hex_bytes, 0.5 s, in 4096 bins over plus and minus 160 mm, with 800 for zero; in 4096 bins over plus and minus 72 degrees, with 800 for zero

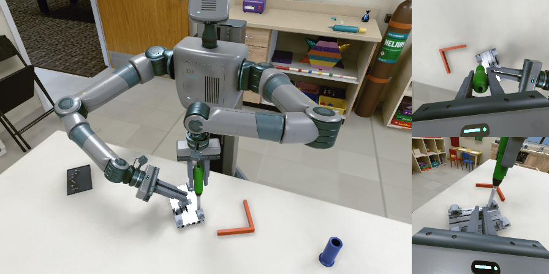R -78 828 677, 88 46 -7, -7 -1 -100, 10. L -20 704 639, 0 100 0, -100 0 -9, 36. Base. Camera 889, 0 63 78, 100 -1 0

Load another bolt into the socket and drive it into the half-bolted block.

80B8017FB800800800EC67FA801803800800800CB0800800800
